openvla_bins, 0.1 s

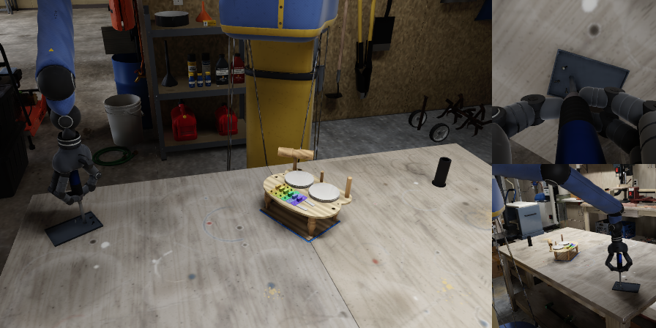R -508 100 1210, -8 87 49, -59 36 -72, 10, tips 0 -19 157, 15 14 159, -15 14 159. Base. Camera 793, 0 -87 -50

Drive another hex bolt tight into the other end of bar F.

128 128 129 128 128 128 1 128 128 128 128 128 128 128 128 128 128 128 128
